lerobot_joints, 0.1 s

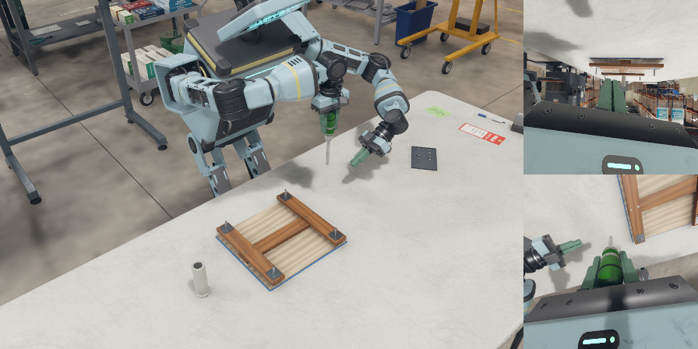R joints 128 7 -86 83 -78 97 -96, 482 25 313, 0 0 -100, -12 -99 0, 31. L joints 85 52 -77 91 131 -58 87, 488 152 117, -11 -85 -51, 96 -22 16, 2. Torso joints 425. Base. Camera 1406 -919 1122, -65 47 -60, 61 79 -4
{"right_j1.pos": 127.7, "right_j2.pos": 7.4, "right_j3.pos": -85.8, "right_j4.pos": 83.0, "right_j5.pos": -78.0, "right_j6.pos": 97.2, "right_j7.pos": -96.3, "right_grip.pos": 29, "left_j1.pos": 84.6, "left_j2.pos": 51.8, "left_j3.pos": -77.1, "left_j4.pos": 91.2, "left_j5.pos": 131.4, "left_j6.pos": -57.5, "left_j7.pos": 86.9, "left_grip.pos": 1, "t1.pos": 425.1, "forward.pos": 0.0, "left.pos": 0.0, "turn_left.pos": 0.0}

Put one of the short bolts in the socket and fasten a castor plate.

{"right_j1.pos": 127.5, "right_j2.pos": 7.3, "right_j3.pos": -85.8, "right_j4.pos": 83.1, "right_j5.pos": -78.1, "right_j6.pos": 97.0, "right_j7.pos": -96.2, "right_grip.pos": 0, "left_j1.pos": 80.8, "left_j2.pos": 47.0, "left_j3.pos": -74.5, "left_j4.pos": 90.9, "left_j5.pos": 136.1, "left_j6.pos": -53.9, "left_j7.pos": 88.7, "left_grip.pos": 0, "t1.pos": 425.0, "forward.pos": 0.1, "left.pos": -0.1, "turn_left.pos": 0.0}
